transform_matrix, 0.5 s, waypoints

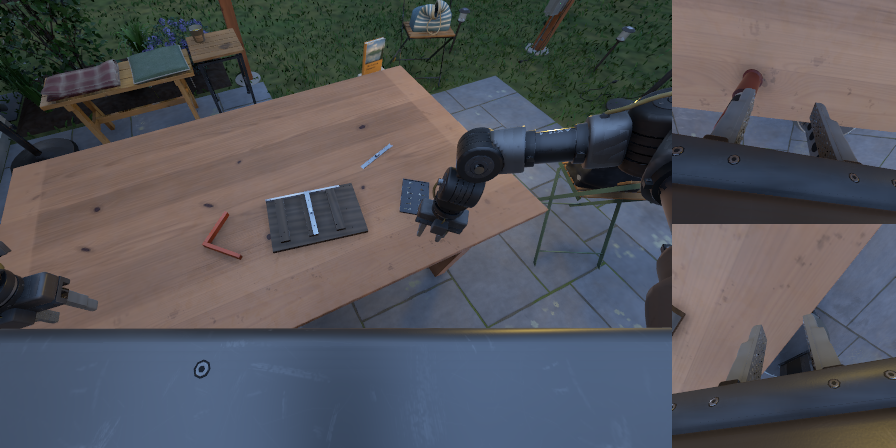R 450 -260 112, -1 0 -100, -34 -94 0, 40. L 223 521 224, 0 0 -100, 33 -94 0, 59. Base. Head 0 60. Camera 117 0 748, 50 0 -87, 0 -100 0
right matrix: 0.940 -0.341 -0.007 0.450 -0.341 -0.940 0.001 -0.260 -0.007 0.001 -1.000 0.112; gripper: 0.040
left matrix: 0.945 0.328 0.002 0.223 0.328 -0.945 -0.001 0.521 0.002 0.002 -1.000 0.224; gripper: 0.059
base: 0.000 0.000 0.000
head: -0.001 1.048

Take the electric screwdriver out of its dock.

right matrix: 0.940 -0.341 -0.006 0.450 -0.341 -0.940 0.001 -0.260 -0.006 0.001 -1.000 0.112
left matrix: 0.939 0.343 -0.002 0.146 0.343 -0.939 0.001 0.556 -0.001 -0.002 -1.000 0.244; gripper: 0.062
head: 0.001 1.046
